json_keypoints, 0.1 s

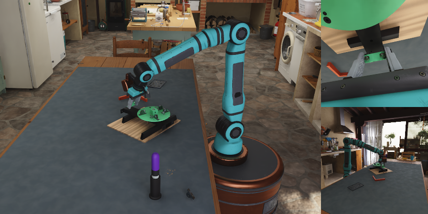R 635 171 91, 30 -22 -93, 57 82 -1, 46. Base. Camera 379 1782 846, 6 -90 -43, -100 -7 1
{"arm": {"points": [598.9, 197.2, 202.7, 615.8, 144.2, 91.4, 653.9, 198.5, 91.0]}, "base": [0.0, 0.0, 0.000]}

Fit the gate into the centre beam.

{"arm": {"points": [599.3, 198.4, 200.4, 619.1, 149.5, 88.9, 651.9, 196.2, 88.9]}}
